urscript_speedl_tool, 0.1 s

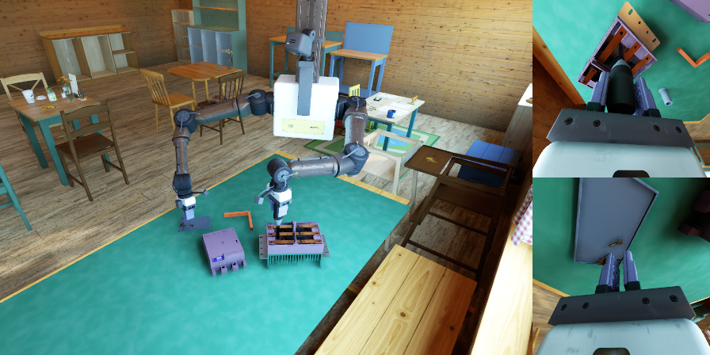R -366 959 1199, 8 97 -21, 64 -22 -74, 10. L 50 745 971, 1 100 1, -53 0 85, 37. Base. Camera 1024, 0 53 85, 100 0 0

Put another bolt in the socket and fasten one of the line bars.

speedl(in_tool([-0.003, -0.008, -0.002, 0.27, -0.01, 1.21]), a=5) # right
rq_move(227) # right
speedl(in_tool([0.000, 0.000, 0.000, 0.00, 0.00, 0.00]), a=5) # left
rq_move(254) # left
set_base([0.000, 0.000, 0.00])
